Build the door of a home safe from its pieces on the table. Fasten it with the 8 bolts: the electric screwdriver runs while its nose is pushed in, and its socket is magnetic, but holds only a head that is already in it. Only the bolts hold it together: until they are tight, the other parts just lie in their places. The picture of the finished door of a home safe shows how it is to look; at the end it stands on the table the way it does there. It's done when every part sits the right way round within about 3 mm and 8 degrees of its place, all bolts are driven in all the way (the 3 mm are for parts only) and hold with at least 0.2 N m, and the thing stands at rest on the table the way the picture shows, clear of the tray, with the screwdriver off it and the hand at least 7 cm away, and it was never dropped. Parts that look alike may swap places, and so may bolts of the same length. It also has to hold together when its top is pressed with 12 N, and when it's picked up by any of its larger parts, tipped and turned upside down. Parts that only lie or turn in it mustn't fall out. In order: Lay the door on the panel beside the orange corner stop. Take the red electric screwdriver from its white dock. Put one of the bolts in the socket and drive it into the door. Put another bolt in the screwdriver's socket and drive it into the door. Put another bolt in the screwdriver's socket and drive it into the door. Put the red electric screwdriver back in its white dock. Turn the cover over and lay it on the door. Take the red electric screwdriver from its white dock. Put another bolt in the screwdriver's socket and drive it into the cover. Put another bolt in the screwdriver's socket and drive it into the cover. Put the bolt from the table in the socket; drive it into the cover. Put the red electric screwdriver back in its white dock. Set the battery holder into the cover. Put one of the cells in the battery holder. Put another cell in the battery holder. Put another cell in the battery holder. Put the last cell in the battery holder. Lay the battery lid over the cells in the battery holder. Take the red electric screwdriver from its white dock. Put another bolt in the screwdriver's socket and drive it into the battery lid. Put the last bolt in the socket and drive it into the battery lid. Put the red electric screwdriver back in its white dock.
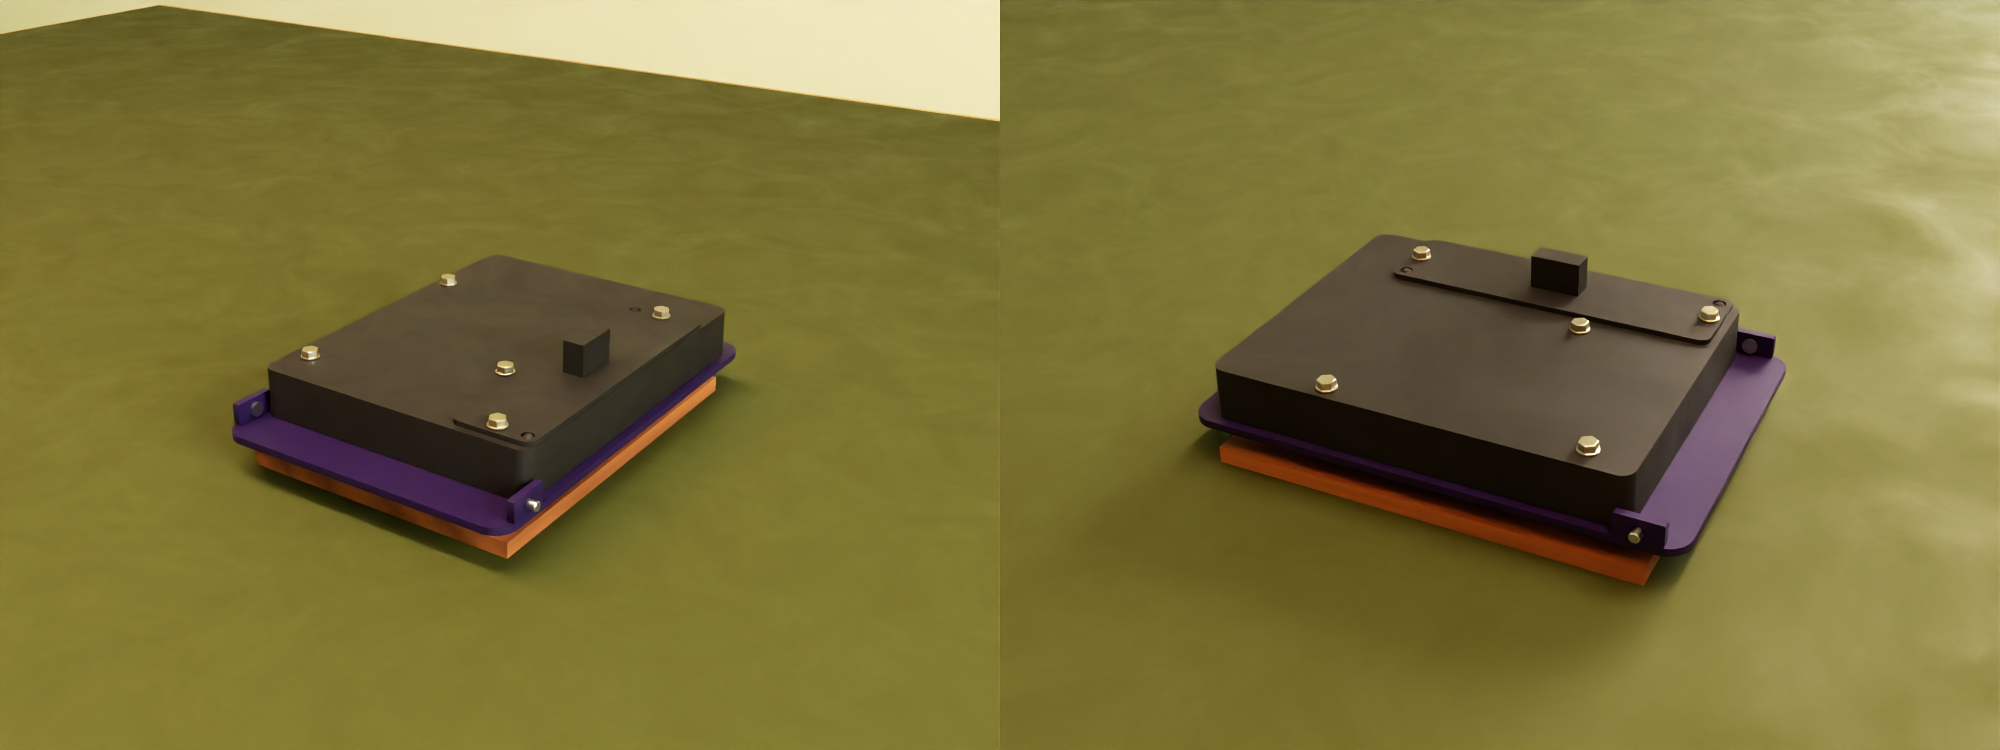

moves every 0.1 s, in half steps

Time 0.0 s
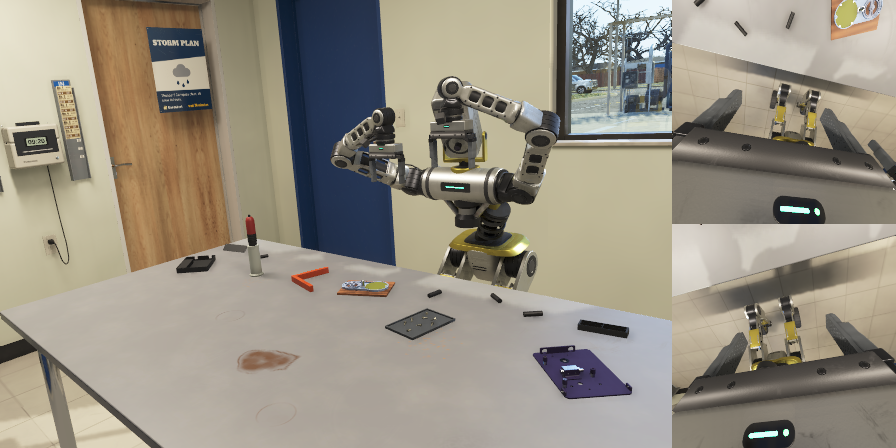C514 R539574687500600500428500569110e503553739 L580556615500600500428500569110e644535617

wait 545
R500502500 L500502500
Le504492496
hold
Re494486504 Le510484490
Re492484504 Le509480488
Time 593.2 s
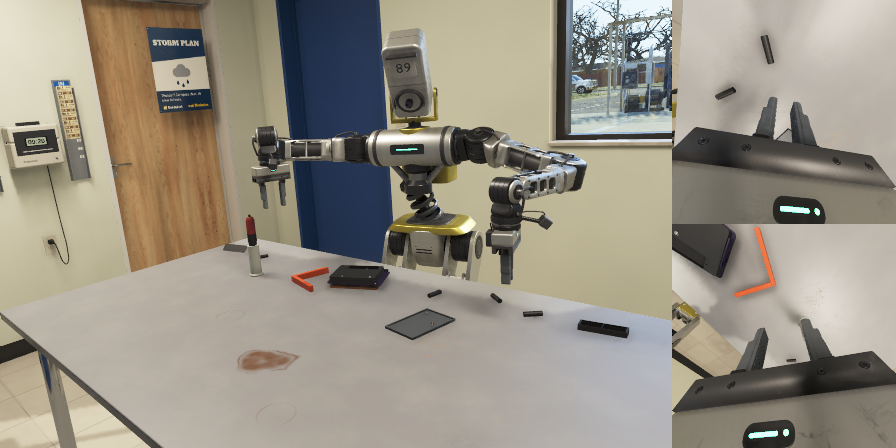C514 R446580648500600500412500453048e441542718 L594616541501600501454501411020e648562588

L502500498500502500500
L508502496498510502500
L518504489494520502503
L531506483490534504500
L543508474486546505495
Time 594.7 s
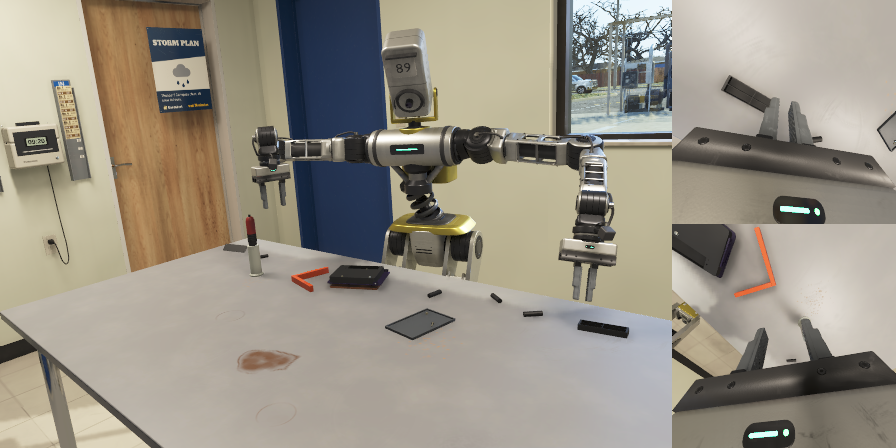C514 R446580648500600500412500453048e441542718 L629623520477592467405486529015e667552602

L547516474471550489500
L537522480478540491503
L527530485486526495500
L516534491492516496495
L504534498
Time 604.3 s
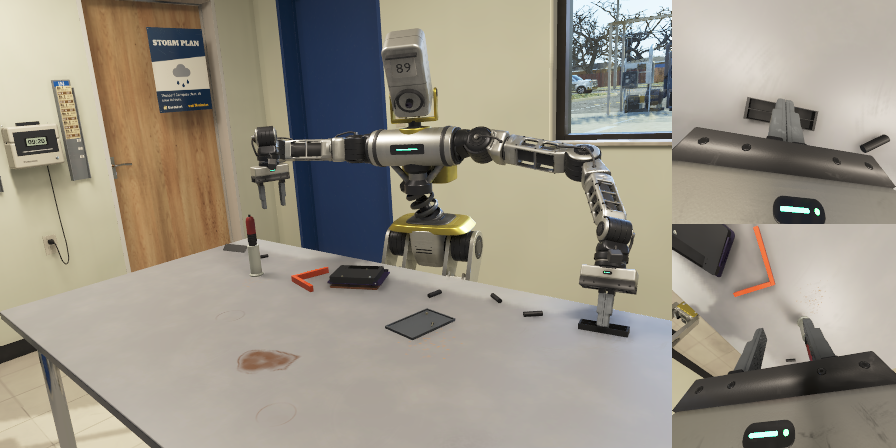C514 R445580648500600500412500453052e441542718 L638637514471587460419500559000e665558601

R449500514500502500500 L490462506
R431500521 L481456513500498500500
R413498526500502500500 L463458522
R401498529500504500500 L444466535500498500500
R397500529 L426478544500496500500
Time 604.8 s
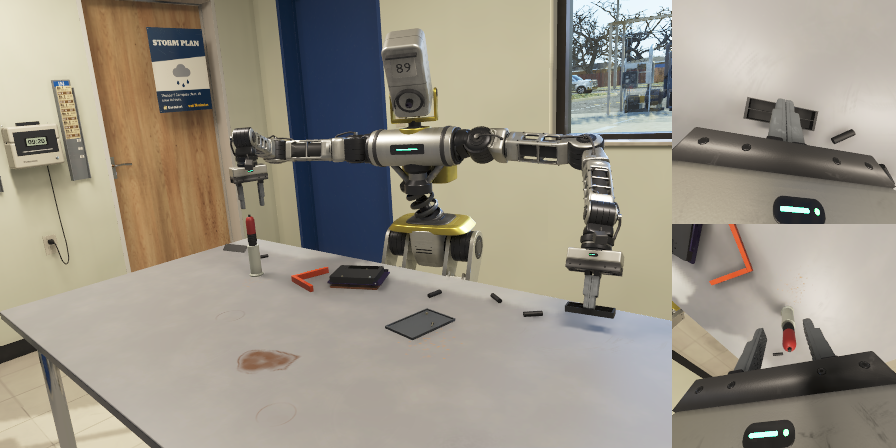C514 R425580654501600500411501455052e442543721 L630627519471587459419501558000e669550604

R395502531500502502505 L416488552500494500500
R395502529500502502500 L410494554
R399502529500504502497 L409494556500496502500
R407504532e497490478 L407494556502494502500
R426512538500502502500 L409494558502494502500
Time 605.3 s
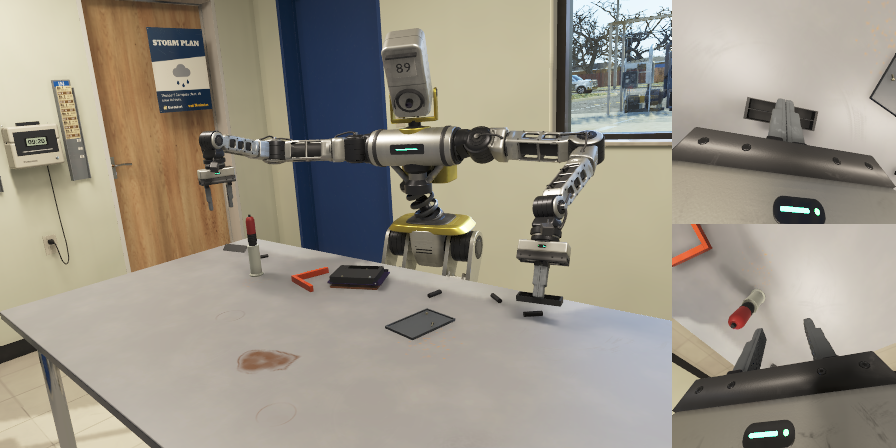C514 R398580662501600500410501457054e441542717 L607624534473587458416500554000e669550604

R454524546500502502500 L409494556500494500500
R485540555500504502500 L409496558500494500500
R513550563 L409494558
R533560569500502500500 L413494560500496500500e465542470
R543564572500504500500 L417494562500494500500
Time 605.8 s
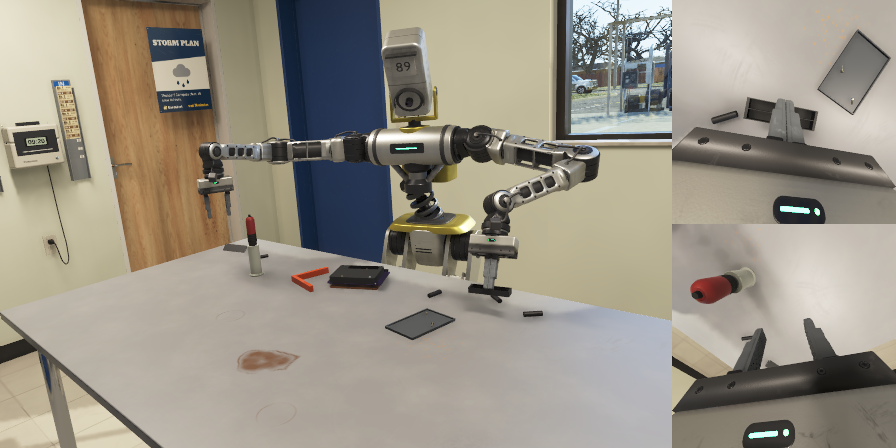C514 R396591677500600500409500460054e444545730 L583623549475587457414500551000e662559598

R547564572 L423494568500494500500
R547562572 L427494575500496500500
R547564572500502498500 L432496579500496500500
R545564572500504498500 L432496581500494502500
R545564570e545492560 L434496583
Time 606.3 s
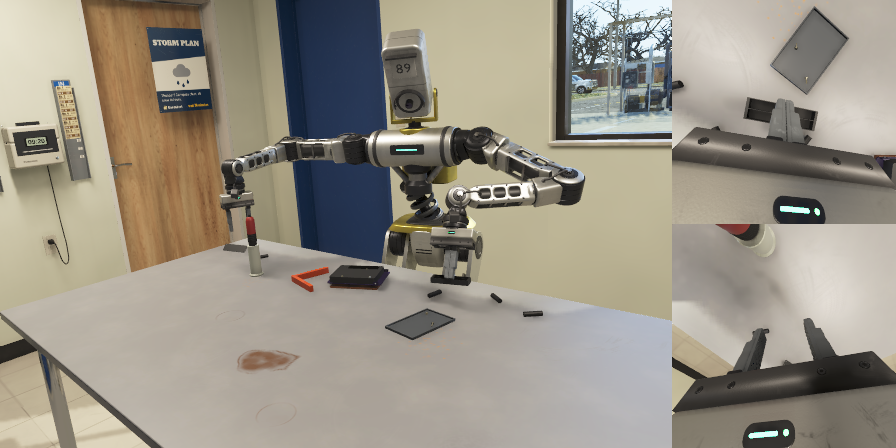C514 R408608697500600500407500462054e454544751 L563621569477586455411500546000e648573591

R547564570500504500500 L436496583500496500500e413558484
R545564568e542494548 L436496583500494498500
R539560558 L434494585500494500500
R530558545498502498500 L434496585500496500500e390550505
R520554533 L434494583500496500500
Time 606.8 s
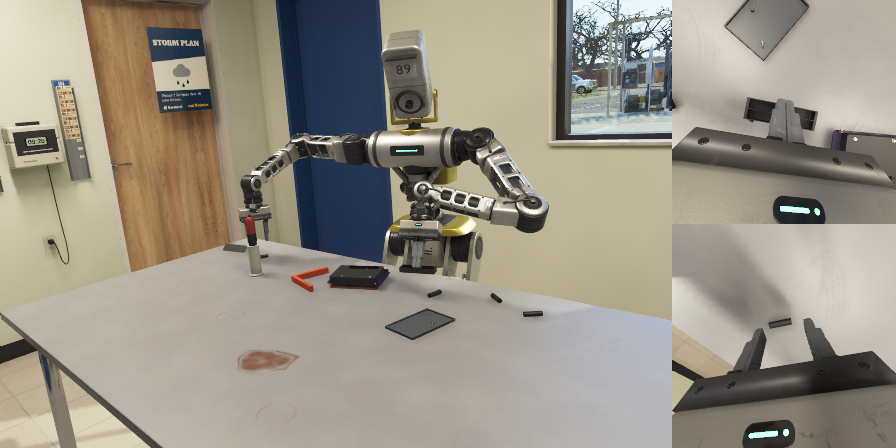C514 R419625713500600500407500464054e464542762 L545620591479586454409500542000e622588589

R511548522e500504500 L434498583500496500500
R504540508 L434500585502496500500e383520522
R500528500 L434496585502494500500e376470498
R498520500 L436496583500494500500e369436490
R498514502e498508498 L438498583e372436502
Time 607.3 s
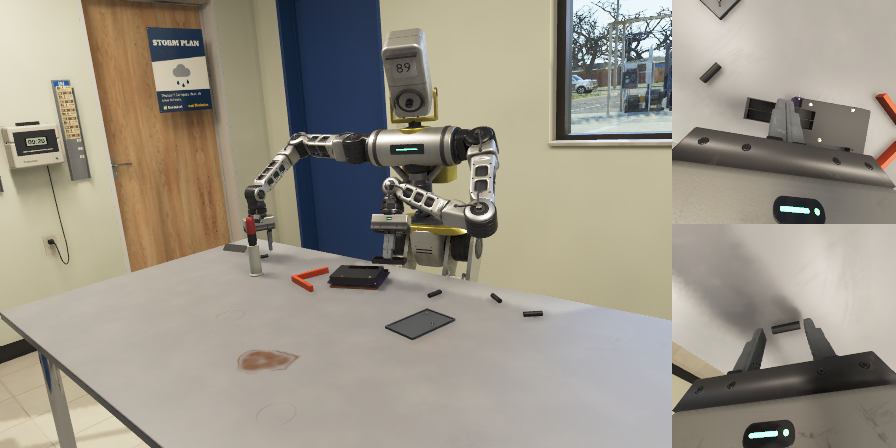C514 R420635715500600499406500465054e462542760 L528619614481586453407500537000e589587591

R500506500 L438496583500496500500e381448524
L440498579e396458539
L447506569502496500500e416464540
L460514552e435468533
L474522535e459474522
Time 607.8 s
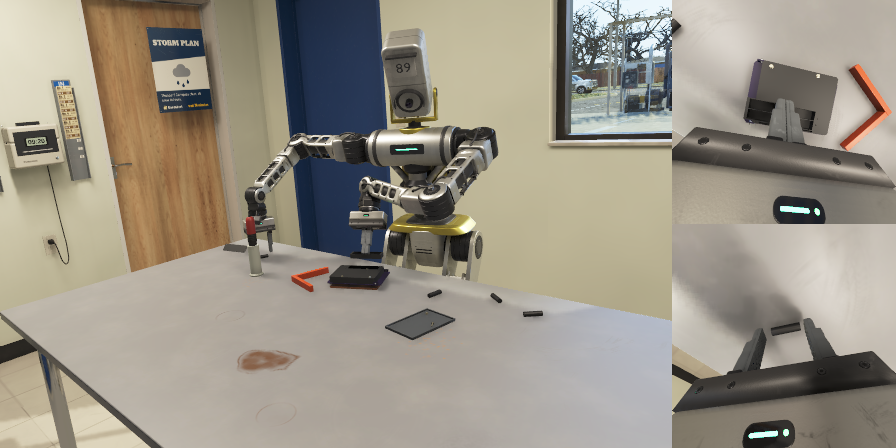C514 R420636715500600500406500465054e462543760 L513620632483586452406501534000e563576599

L483528521500500502500e475478513
L492530508e486484505
L498528500
L500520500502500500500
L502512500
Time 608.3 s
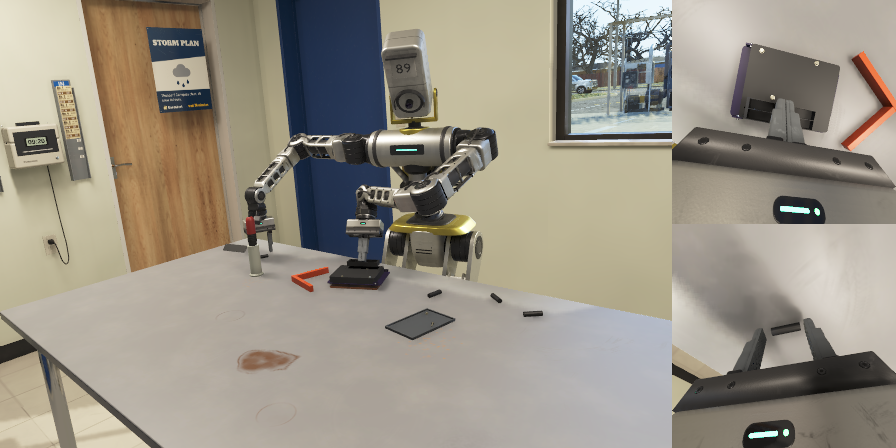C514 R420635715500600500406500465054e462543760 L511627635483586452406500534000e559573601

L500506500
hold
hold
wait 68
R500502500 L500502500
R500506500 L500504500
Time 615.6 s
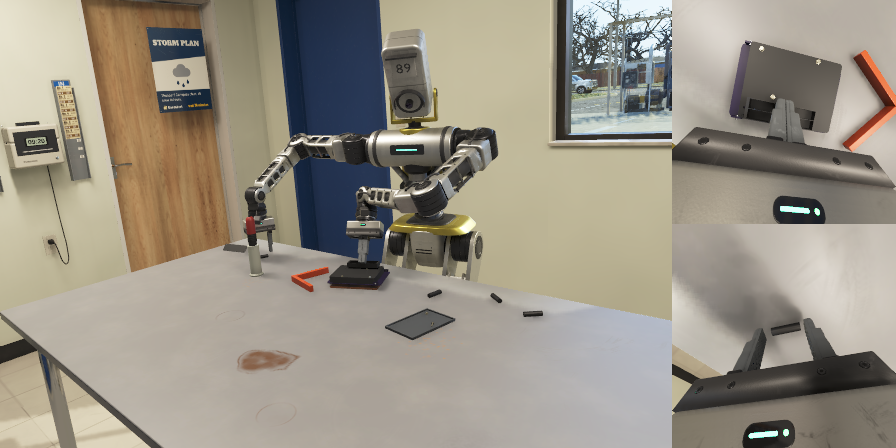C514 R420636715500600499406500465054e462543760 L511628635483586452406500534000e560574601

R500512502 L500506500
R500516502
R500514500 L500504500
R500508500 L500504500
R500504500 L500504500
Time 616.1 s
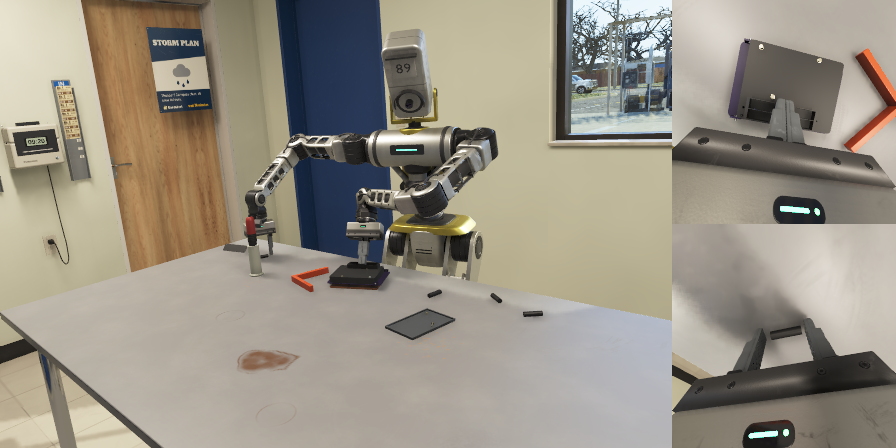C514 R420639716500600500406500465054e461544759 L511629635483586452406500534000e560575601

R500502500500500502500
hold
hold
R500498500500500500484
hold
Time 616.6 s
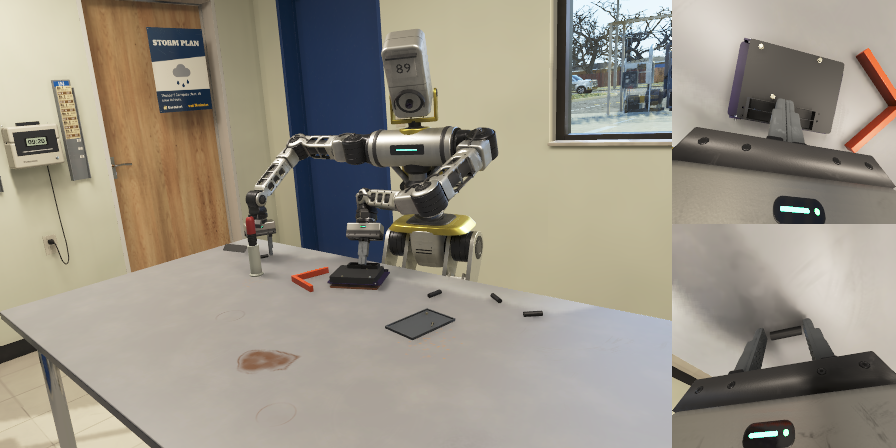C514 R420639716500600500406500465051e461543759 L511629635483586452406500534000e560575601

R500500500
hold
R500500498500500500492
R500500500
R500500500
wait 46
L500504500
L500510500
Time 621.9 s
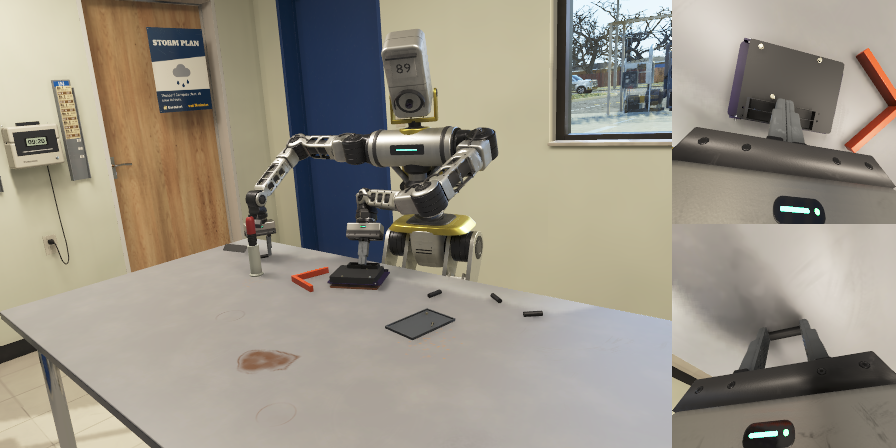C514 R420639716500600500406499465043e461543759 L511630635483586452406500534000e560575601

L500512500
L500510500
L500510500
L500510500
hold
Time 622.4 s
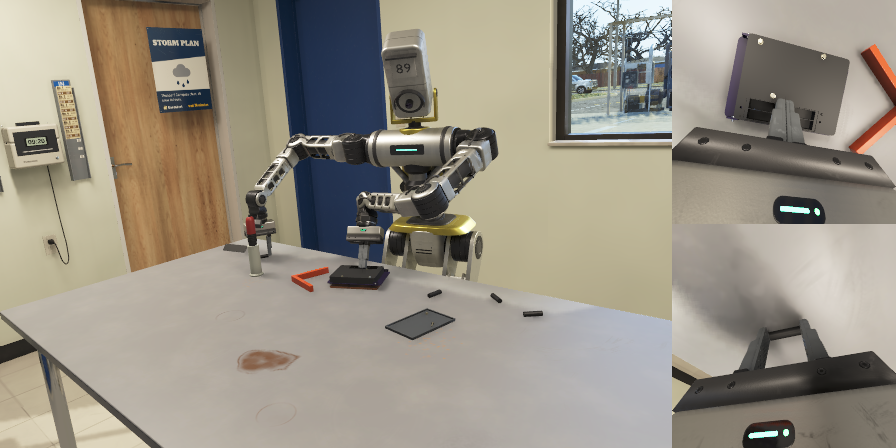C514 R420639716500600500406499465043e461543759 L511632635483586452406500534000e560576602

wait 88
L500502500500500500514
L500502500500500500509
hold
hold
hold
hold
hold
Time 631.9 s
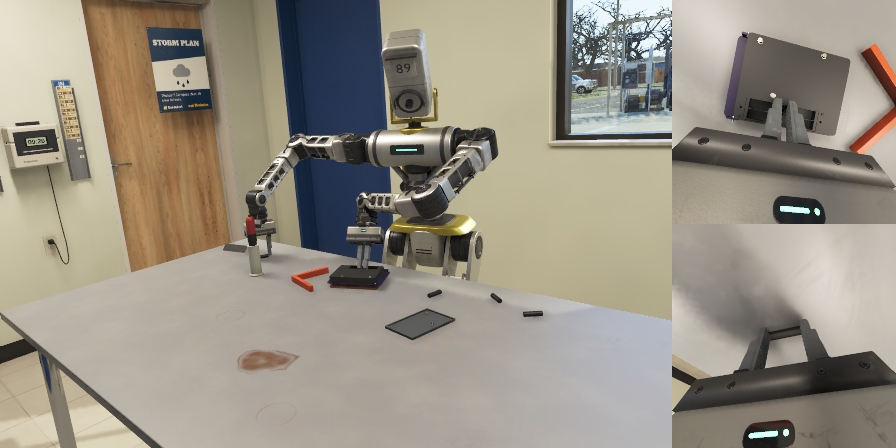C514 R420639716500600500406499465043e461543759 L511633635483586452406500534008e560576602

hold
L500498500
L500492500
L502484500500498500506
L502476498
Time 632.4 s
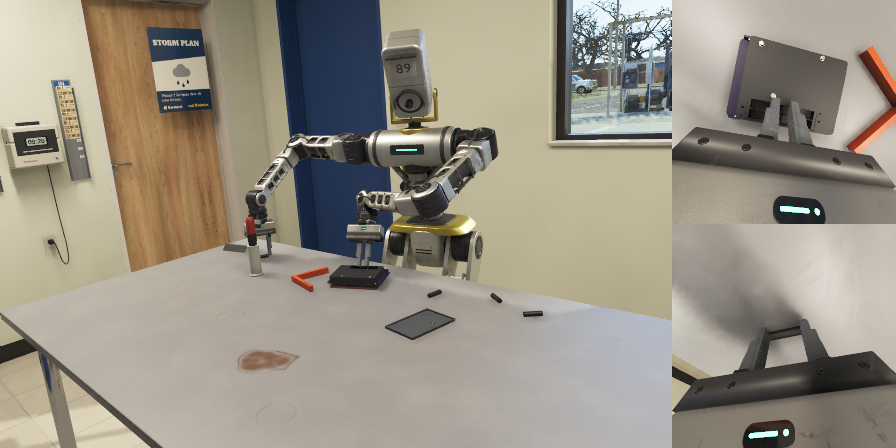C514 R420639716500600500406499465043e461543759 L511630635483586452406500533014e560576602

L508468492502496500505e503476484
L519466481508492502500e511464469
L532472466512484503508e528458453
L548482452518474505500e551460440
L559490443522468507507
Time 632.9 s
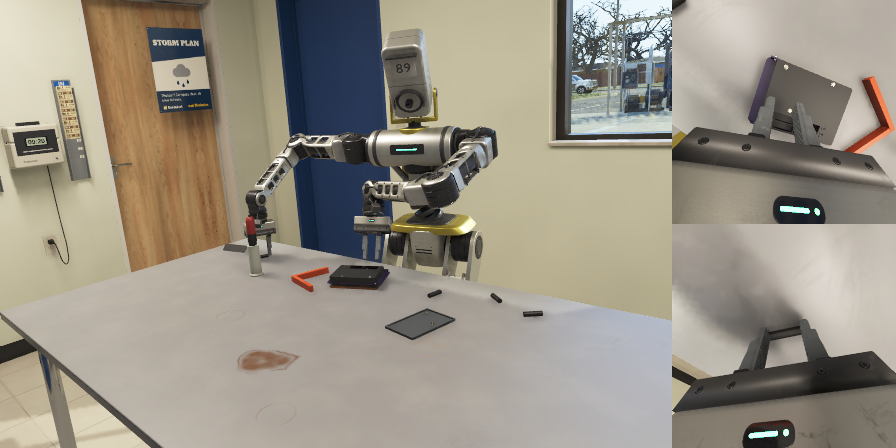C514 R420639716500600500406499465043e461543759 L519623627486590460402494519033e566567592

L569500435526464507500e603496435
L573506431526460505508
L573508429526460505500
L573508429526460503507
L575506426524458501500e627492478
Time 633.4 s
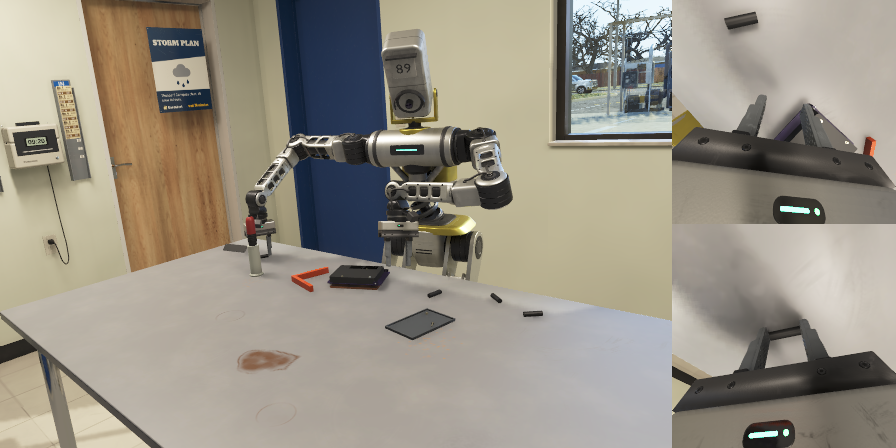C514 R420639716500600500406499465043e461544759 L537624610492597477402489484048e598567579

L575506428524458499506
L573506431524460497500
L567508437522462497500
L556514447518468497500
L542520460512476495500
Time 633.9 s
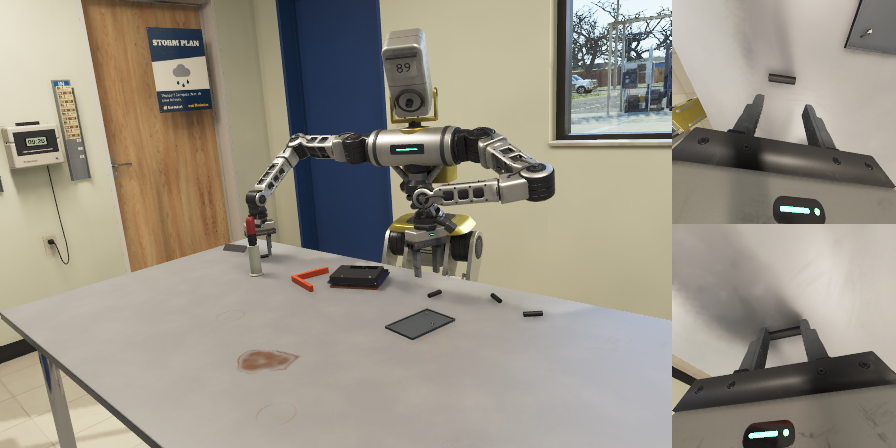C514 R420639716500600500406499465043e461543759 L556627592499600497415498448054e626565579

L529528473508484496500
L517532485504490498500e514502505
L508532494
L502528498
L498520502
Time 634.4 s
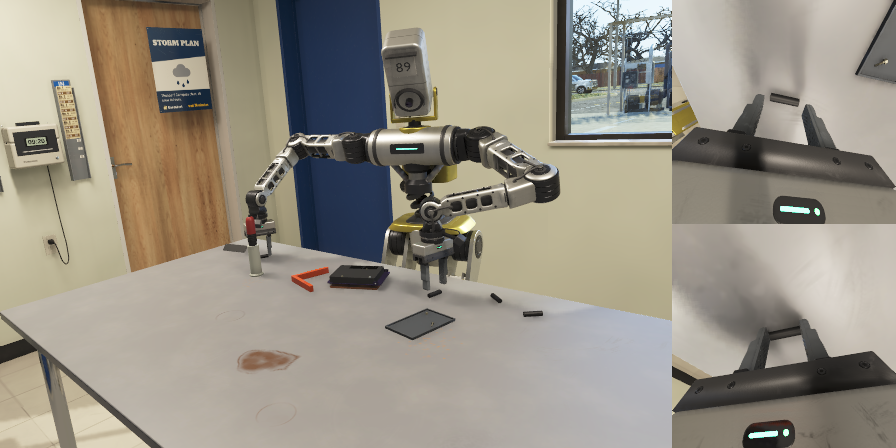C514 R420639716500600500406499465043e461543759 L559635589501600500418501442054e629566580

L498510500
L500504500
hold
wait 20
L500502500
L500504500
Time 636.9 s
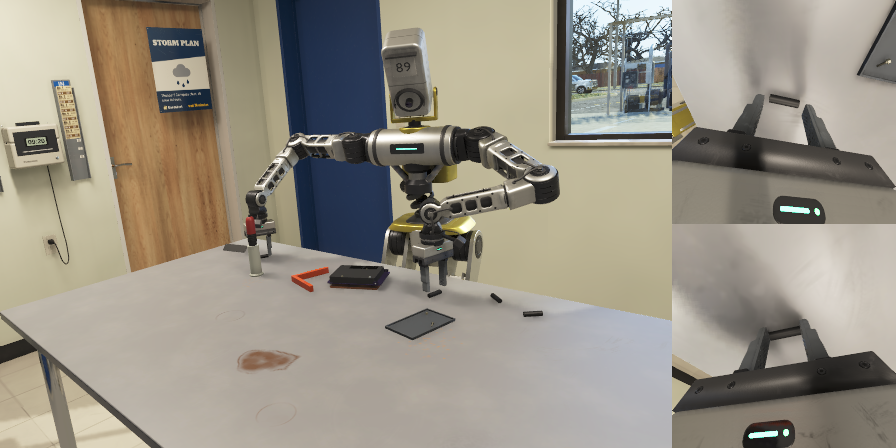C514 R420639716500600500406499465043e461543759 L559636589501600500418500442054e629567581

L500508500
L500512502
L500516502
L500512500500500502500
hold
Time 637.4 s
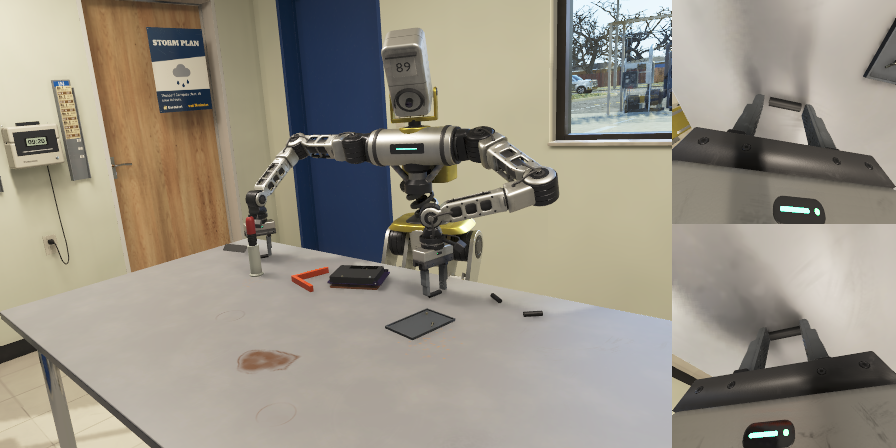C514 R420639716500600500406499465043e461543759 L559639590500600500418500442054e629568581

hold
hold
L500500500500500500484
hold
hold
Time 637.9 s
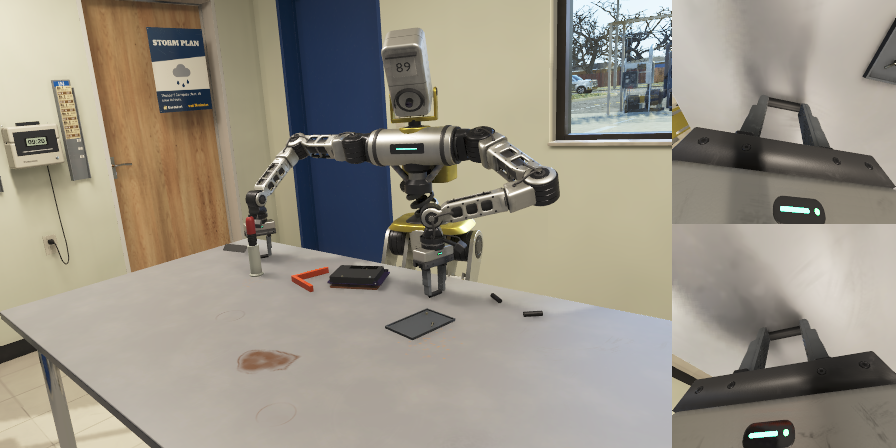C514 R420639716500600500406499465043e461543759 L559639589500600500418500442043e629568581

L500502500500500500492
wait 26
L500498500
L500490500
L498478502
L492466506500502500500
L487458513500508498500
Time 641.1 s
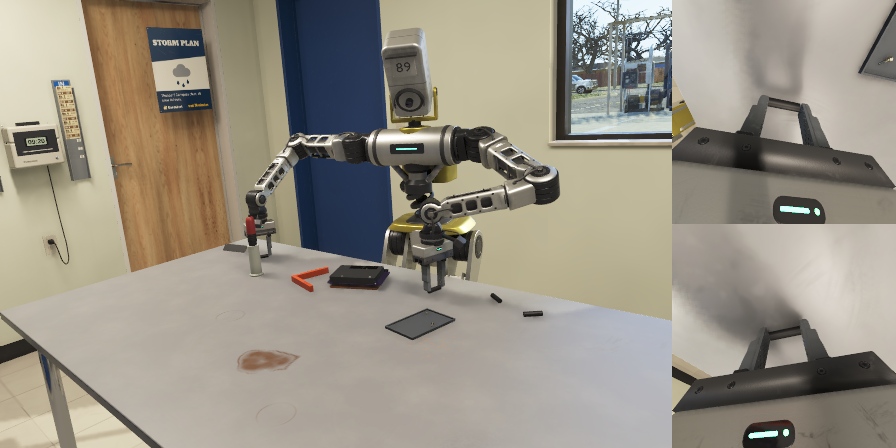C514 R420639716500600500406499465043e461543759 L559635590500600500418500443043e629567581

L471456527500516498500
L458460542500522498500e443490485
L445470559500528496500
L435478569500534494500
L429484573500538496500
